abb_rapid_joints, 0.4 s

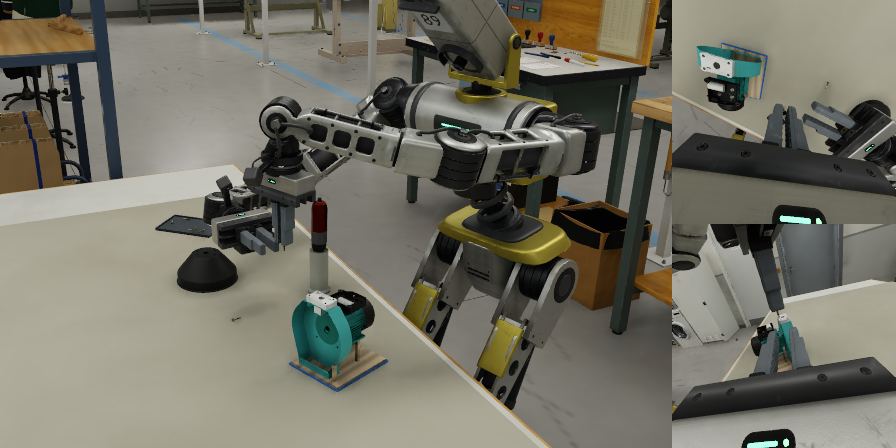R joints 40 34 -37 79 133 -58 99, 533 -77 173, 18 98 0, 98 -18 0, 16. L joints 94 -4 -76 48 84 -103 56, 537 -22 211, 0 0 -100, 9 -100 0, 6. Torso joints 340. Base. Camera 1278 920 724, -62 -68 -38, -74 67 1
T_ROB_R: MoveAbsJ [40.1,33.9,-36.9,78.7,132.5,-57.5,98.9], vmax, fine, tool0;
T_ROB_R: g_MoveTo 16.2;
T_ROB_L: MoveAbsJ [94.0,-3.5,-76.3,47.5,84.0,-102.5,55.9], vmax, fine, tool0;
T_ROB_L: g_MoveTo 6.1;
Set_torso [340.2];
Set_base [0.0,0.0,0.0];

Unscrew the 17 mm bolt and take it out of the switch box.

T_ROB_L: MoveAbsJ [93.6,-7.8,-76.9,42.0,82.8,-101.1,42.7], vmax, fine, tool0;
T_ROB_L: g_MoveTo 5.5;
Set_base [-0.2,0.0,0.0];
